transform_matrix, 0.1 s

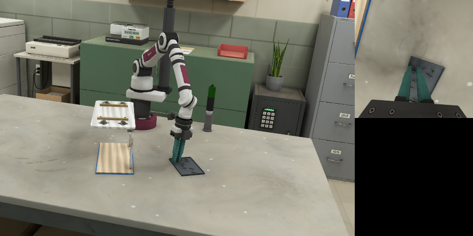R 372 260 17, 7 -8 -99, -68 72 -11, 12. Camera 1778 473 669, -94 -15 -32, -19 98 9
matrix: -0.728 -0.682 0.070 0.372 -0.686 0.723 -0.080 0.260 0.003 -0.106 -0.994 0.017; gripper: 0.012

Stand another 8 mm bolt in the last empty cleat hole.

matrix: -0.727 -0.682 0.071 0.372 -0.686 0.723 -0.078 0.260 0.002 -0.106 -0.994 0.016; gripper: 0.000
